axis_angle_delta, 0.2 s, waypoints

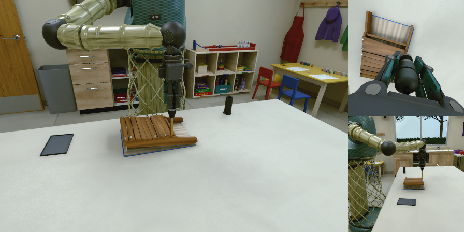R 728 59 212, 1 0 -100, 98 18 1, 35. Base. Camera 1463 4 517, -89 8 -45, 8 100 2

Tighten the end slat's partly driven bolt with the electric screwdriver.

position: 0.0 0.1 0.0; rotation: -0.30 -0.95 0.06 0.4; gripper: 2.5
base: 0.0 0.0 0.0
